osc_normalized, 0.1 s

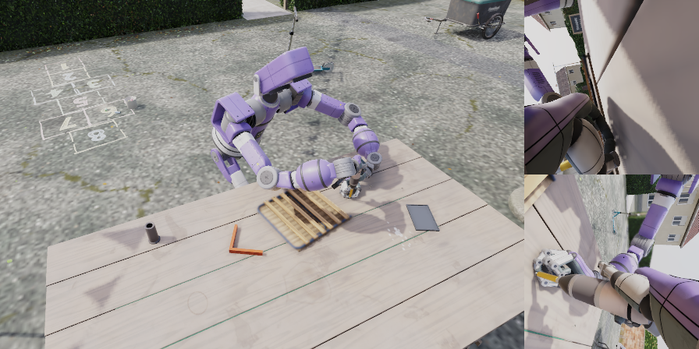R 614 70 183, 51 62 -59, -77 64 0, 0, tips 71 93 79, 21 35 82, 5 37 72, -12 43 47. L 562 68 5, 54 -71 -45, 80 60 0, 0, tips 18 -42 105, 19 -53 107, 7 -45 62, -10 -43 56. Base. Camera 1062 -961 1063, -55 53 -64, 70 72 -1

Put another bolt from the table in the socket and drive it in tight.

[0.014, 0.007, 0.024, 0.000, 0.000, 0.000, 1.00, 0.000, 0.000, 0.000, 0.000, 0.000, 0.000, 0.000, 0.000, 0.000, 0.000, 0.000, 0.000, -0.003, -0.003, -0.002, 0.000, 0.000, 0.000, 1.00, -0.012, 0.002, -0.002, 0.000, 0.000, 0.000, 0.000, 0.000, 0.007, 0.000, 0.000, 0.000, 0.000, 0.000, 0.000]
